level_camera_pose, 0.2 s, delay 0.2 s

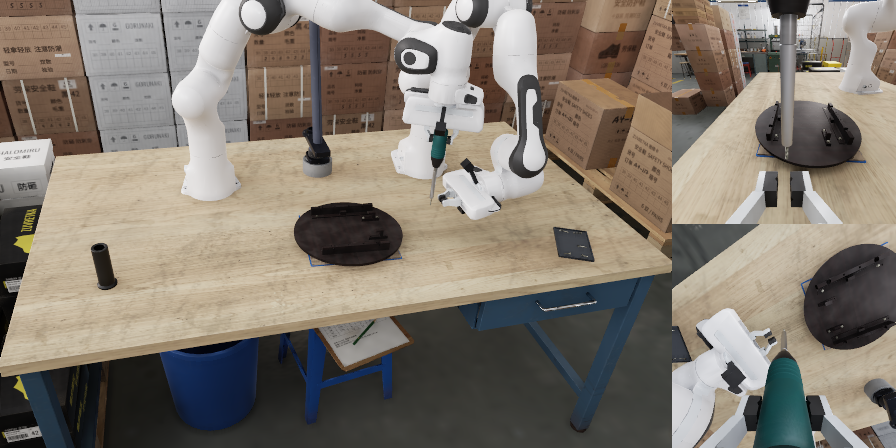R 292 639 1368, 0 100 0, -97 0 23, 36. L 332 827 1376, -96 15 -25, -26 0 97, 10. Camera 961, 2 56 83, 100 -4 0
R573660592500600500403500523036 L583707594404515475474500597010

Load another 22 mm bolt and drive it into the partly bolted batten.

R560663600503600502401503488027 L606709593415547478476504597010
